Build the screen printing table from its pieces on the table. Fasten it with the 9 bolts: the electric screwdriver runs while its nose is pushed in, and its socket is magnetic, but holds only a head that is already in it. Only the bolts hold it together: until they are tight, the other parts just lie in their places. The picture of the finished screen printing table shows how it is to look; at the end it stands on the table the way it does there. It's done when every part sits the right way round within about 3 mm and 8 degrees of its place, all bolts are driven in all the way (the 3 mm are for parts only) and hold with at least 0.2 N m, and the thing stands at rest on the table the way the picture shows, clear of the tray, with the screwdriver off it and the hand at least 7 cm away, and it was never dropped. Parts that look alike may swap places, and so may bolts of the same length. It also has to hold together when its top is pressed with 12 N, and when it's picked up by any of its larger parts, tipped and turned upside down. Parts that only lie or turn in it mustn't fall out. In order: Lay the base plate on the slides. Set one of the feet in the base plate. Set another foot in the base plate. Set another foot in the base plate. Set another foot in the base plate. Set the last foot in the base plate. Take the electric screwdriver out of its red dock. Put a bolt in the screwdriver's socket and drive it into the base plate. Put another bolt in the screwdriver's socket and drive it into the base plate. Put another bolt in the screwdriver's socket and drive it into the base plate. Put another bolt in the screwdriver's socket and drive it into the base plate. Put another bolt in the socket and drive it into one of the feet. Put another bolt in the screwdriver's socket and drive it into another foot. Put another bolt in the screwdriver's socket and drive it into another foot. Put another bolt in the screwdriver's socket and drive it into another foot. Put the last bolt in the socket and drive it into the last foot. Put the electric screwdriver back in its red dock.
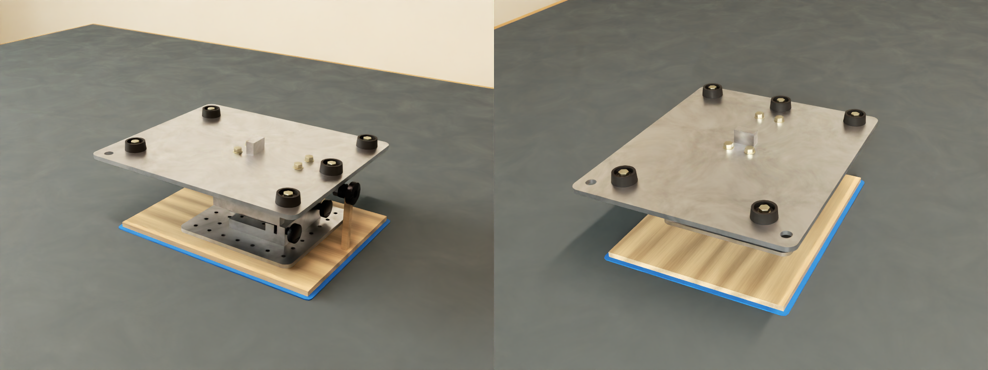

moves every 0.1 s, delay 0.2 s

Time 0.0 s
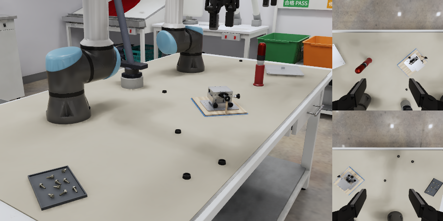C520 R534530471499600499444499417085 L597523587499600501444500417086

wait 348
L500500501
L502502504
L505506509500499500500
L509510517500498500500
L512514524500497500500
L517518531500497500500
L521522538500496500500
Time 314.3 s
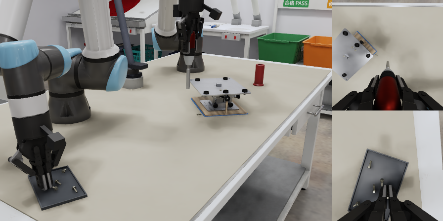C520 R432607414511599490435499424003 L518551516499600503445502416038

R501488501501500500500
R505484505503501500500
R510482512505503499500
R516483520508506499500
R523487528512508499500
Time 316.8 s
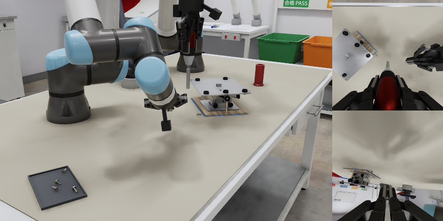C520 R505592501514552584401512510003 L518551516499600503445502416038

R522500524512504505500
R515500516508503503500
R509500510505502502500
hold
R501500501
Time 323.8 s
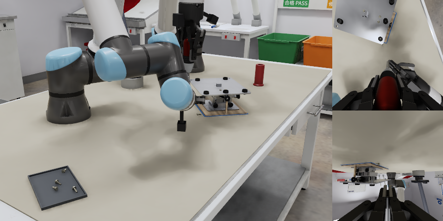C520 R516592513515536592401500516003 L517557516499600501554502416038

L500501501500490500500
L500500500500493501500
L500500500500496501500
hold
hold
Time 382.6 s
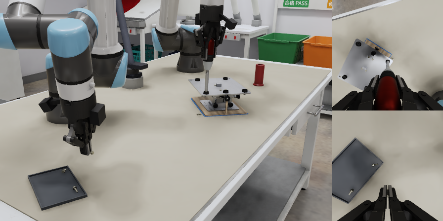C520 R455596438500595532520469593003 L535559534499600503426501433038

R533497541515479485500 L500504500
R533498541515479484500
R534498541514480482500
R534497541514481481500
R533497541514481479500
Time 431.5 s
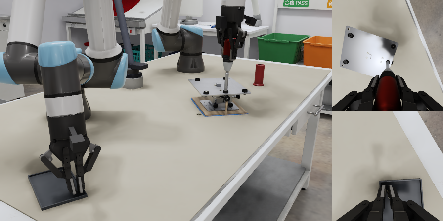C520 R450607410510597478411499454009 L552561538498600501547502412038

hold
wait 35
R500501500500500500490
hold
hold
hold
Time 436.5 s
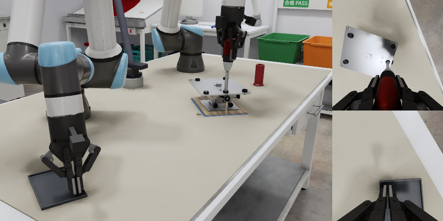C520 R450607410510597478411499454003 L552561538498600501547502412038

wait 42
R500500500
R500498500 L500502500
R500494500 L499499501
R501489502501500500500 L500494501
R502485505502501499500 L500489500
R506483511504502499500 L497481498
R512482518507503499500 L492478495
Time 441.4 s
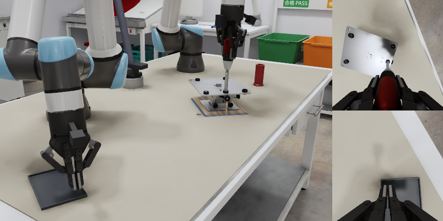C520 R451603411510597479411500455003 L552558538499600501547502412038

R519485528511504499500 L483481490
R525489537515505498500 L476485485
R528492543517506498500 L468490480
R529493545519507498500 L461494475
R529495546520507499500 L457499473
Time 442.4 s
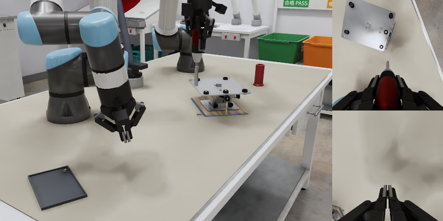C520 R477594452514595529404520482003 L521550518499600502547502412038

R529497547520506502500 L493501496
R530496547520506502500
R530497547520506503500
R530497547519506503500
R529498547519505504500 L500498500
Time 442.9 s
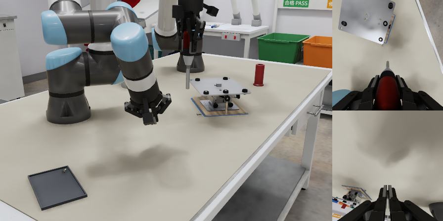C520 R493592477515580558402518500003 L517551516499600501547501412038

R529498547520505504500
R529499546520505505500 L500499500
R528500545519504505500
R524501540516503504500
R520501532514503504500
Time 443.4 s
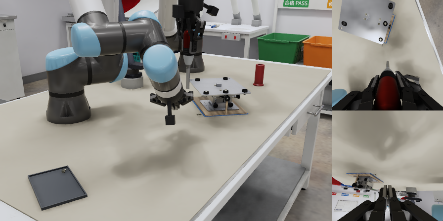C520 R509591502514558580401507512003 L517551516499600501547501412038

R515501523510503503500
R510501515507502502500
R505501508
hold
hold
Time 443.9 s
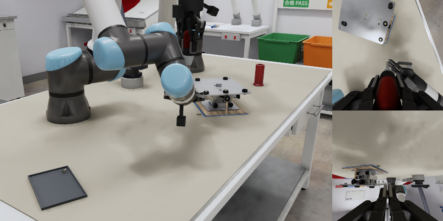C520 R516592513514545588401499516003 L517551516499600501547501412038

hold
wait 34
L499501500
L499502500
L499505500
L500507501
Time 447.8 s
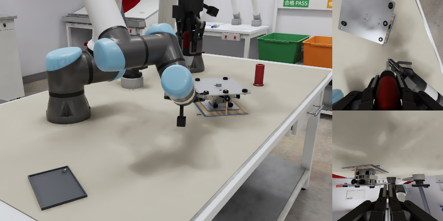C520 R516592513514545588401499516003 L517552516499600501547502412038

L500508501
L500507500
L500505499
L500503500
hold
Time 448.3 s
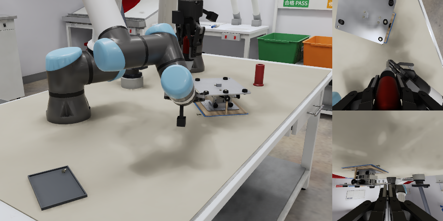C520 R516592513514545588401499516003 L517556516499600501547502412038

hold
R500499500
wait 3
L500500500500501500500
L500500500500503500500
L500500500500506500500
L500500500500509500500
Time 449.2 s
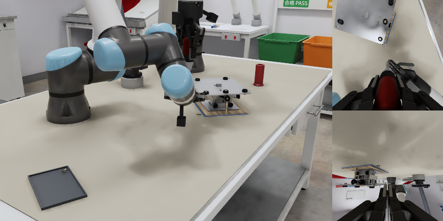C520 R516592513514546588401499516003 L517556516499600501546501411038

L500500500500513500500
L500500499500517500500
L500500499500519500500
L500500499500520500500
L500499500500520500500
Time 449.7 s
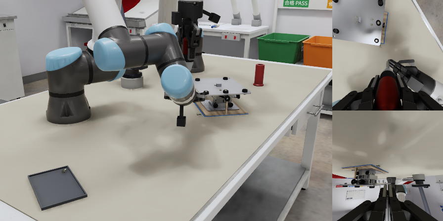C520 R516592513514546588401499516003 L517556516499600502524502403038

L500499500500520500500
L500500500500520500500
L500500499500520500500
L500500499500520500500
L500500500500520500500
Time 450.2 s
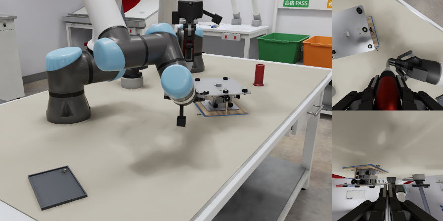C520 R516592513514546588401499516003 L517556516499600502486502401038

L500500500500520500500
L500499500500520500500
L500499499500520500500
L500500499500520500500
L500501500500518500500
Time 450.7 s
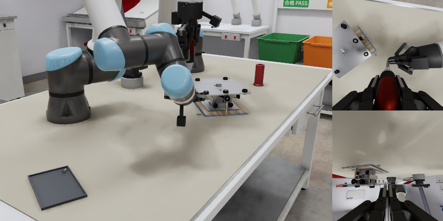C520 R516591513514545588401499517003 L517556516500600502450502413038

L500501500500515500500
L500501500500512500500
L500500500500508500500
L500500500500504500500
hold
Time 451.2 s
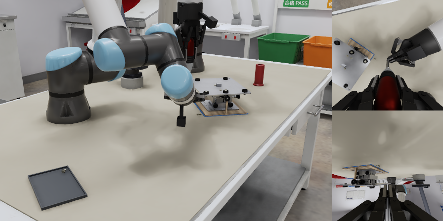C520 R516592513514546588401499516003 L517557515500600502428502431038

hold
hold
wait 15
R500500500500500500514
R500500500500500500508
hold
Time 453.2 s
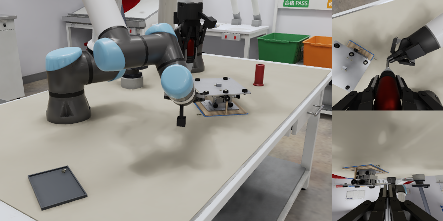C520 R516592513514546588401499516017 L517557515500600503426502433038

hold
hold
R500499497 L500496500
R498497493500500499500 L501493500
R495496488498499498500 L502490501
R490496482496498497500 L506488503
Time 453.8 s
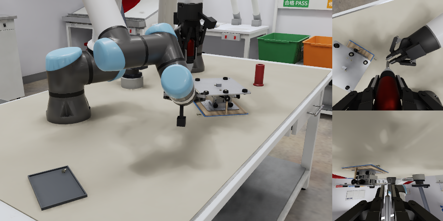C520 R516591512514546588401500516014 L517556515500600502426502433038

R484496475493496496500 L513486507
R477497470490495494500 L522486510
R470498466486493492500 L532490513
R465499464484491491500 L539494516
R463501463483489491500 L544496520
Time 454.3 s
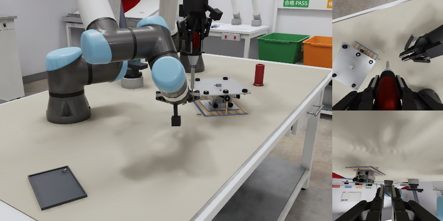C520 R507589500514555583401510510014 L524550519500600502426501433038

R462503463482489492512 L545498523
R462503463482488492500 L546501524
R462503463482487493500 L546503523
R462503463482486494500 L546504522
R463503464483486494500 L542505520
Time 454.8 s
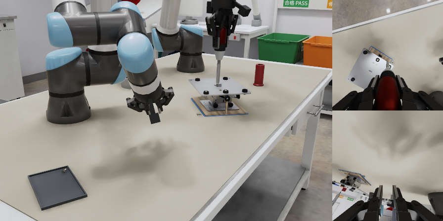C520 R487590480511576565405526486026 L548550530499600502426501433038

R463505463483486495500 L536505517
R462506463482485496500 L529504513
R462506464482485497500 L520503509
R463506465483485498500 L511502506
R463506464483484499500 L505500503
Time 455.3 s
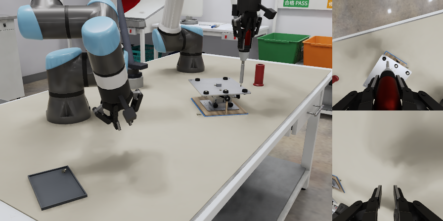C520 R467593460507591541415527454026 L568553539499600502426501433038

R464505464483484499500
R464506464483485500500
R466507464484485501500
R470506470487487502500
R476505476489490501500
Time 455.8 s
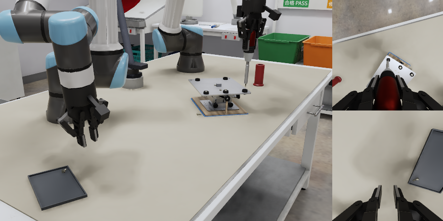C520 R447596441502599515433512427026 L570553540499600502426501433038

R484503484492493501500
R490502490495495501500
R496501495497498501500
hold
R500500500
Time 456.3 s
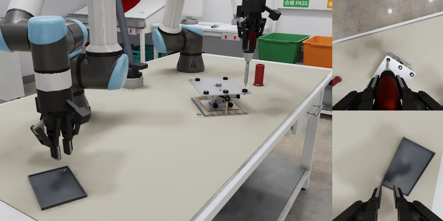C520 R437598431500600501444501417026 L570553540499600502426501433038

hold
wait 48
R500501500
R500503499 L500499499
R500506499 L499500499
R500510500 L499503499
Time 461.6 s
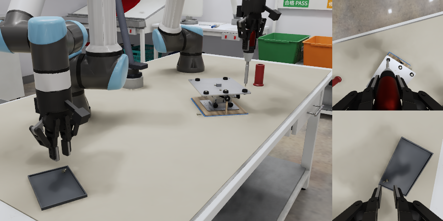C520 R437598431499600500444500417026 L570553540499600502426501433038

R500513501 L499504499
R500515500 L500505499
R500514500 L499505499
R500511500 L500505500
R500507500 L500503500
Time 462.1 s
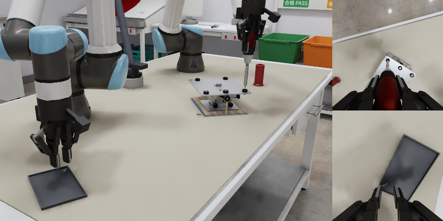C520 R437604431499600501444500417026 L570556540499600502426501433038

R501505500 L500501500
hold
R499501499 L500500500
R498500498
R498500497
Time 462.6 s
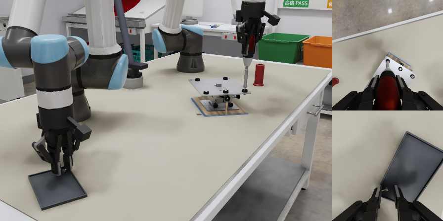C520 R437607431499600500444500417026 L569557540499600502426501433038

R497500496
R496500494
R496500494
R497500494
R497500495
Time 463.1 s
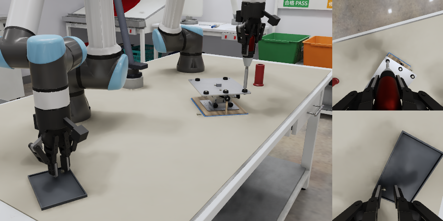C520 R436607429500600500444500417026 L569557540499600502426501433038

R498501497
R499500498
R499499500
R500497500
R501493500
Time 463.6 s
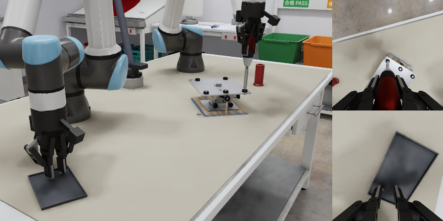C520 R435607427499600500444500417026 L569557540499600502426501433038

R503489500
R504485498
R505483496
R505484496
R504487497
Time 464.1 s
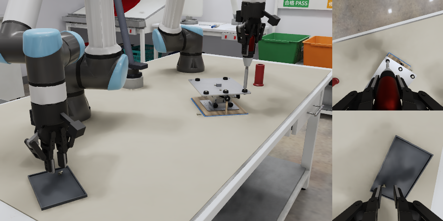C520 R436601426499600500444500417026 L569557540499600502426501433038

R503490496
R502494497
hold
hold
hold
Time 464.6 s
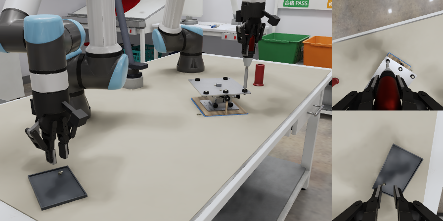C520 R437596425499600500444500417026 L569557540499600502426501433038

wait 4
L500500500
L500501500
L501501500
L501501500
hold
L499500500
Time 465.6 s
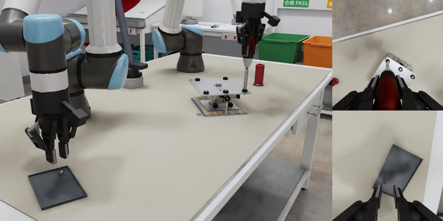C520 R437596425499600500444500417026 L570558540499600502426501433038

hold
hold
hold
hold
hold
hold
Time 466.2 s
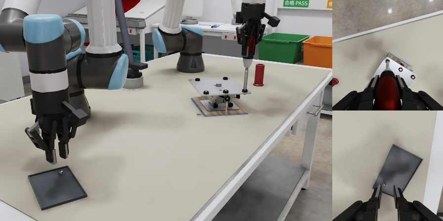C520 R437596425499600500444500417026 L569558540499600502426501433038

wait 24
R500500500500502500500
R500499500500505500500 L501500500
R499499500501510500500 L501501500
R499498501502515501500 L501503500
R500498501502521501500 L500504499
R500498501502526501500 L500505500
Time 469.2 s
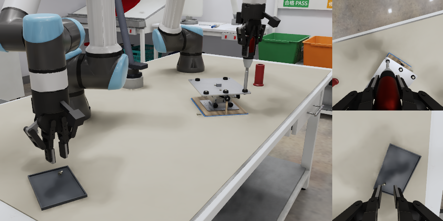C520 R437596425499600502433500426026 L570559540499600503426501433038

R500499501502529501500 L500505500
R500499501502529501500 L500505500
R500499501502530501500
R500499500503530502500 L500505500
R500499501503530502500
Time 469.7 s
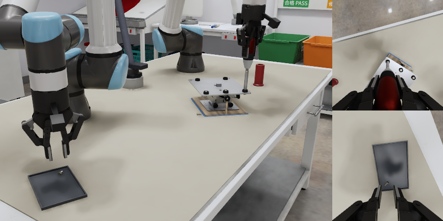C520 R437595425499600505405500470026 L570559540499600503426501433038

R500499501502531502487
R499499501502531503500
R499499501502530503500
R500499501502529503500
R500499501503530503500 L500504499
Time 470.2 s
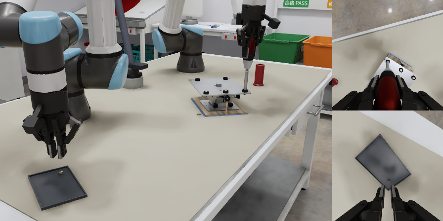C520 R437594426498600510404496526013 L570560540499600503426501433038

R500500500503530504500
R500500500502530504500
R500500501502530505500 L500504500
R499500501502530505500
R499501501502530505500
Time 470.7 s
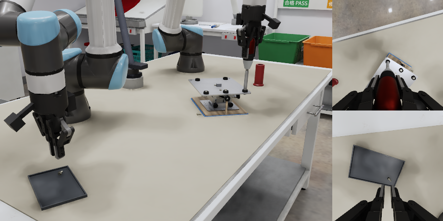C520 R437594426498599515433488574013 L570560540499600503426501433038

R500501501502530505500 L500505499
R500501502502530505500
R500501502502530506500 L500505500
R500501501502529506500
R500501501502530506500
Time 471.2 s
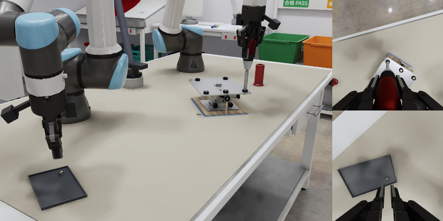C520 R437594427497598519485481597013 L570560539499600503426502433038

R500501501502529507500
R500502501502529507500
R500502501502529507500
R499501501502530507500 L499505500
R499501501502529508500
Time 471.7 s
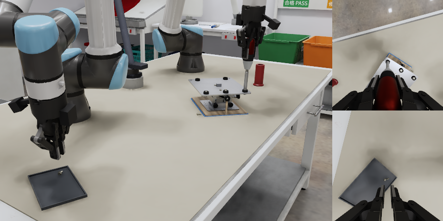C520 R437595427497597524541479589013 L570560540499600503426501433038

R500502501502529508500
R500503501502529508500 L500504500
R500502501502529508500
R499502501502529509500
R499502501502528509500
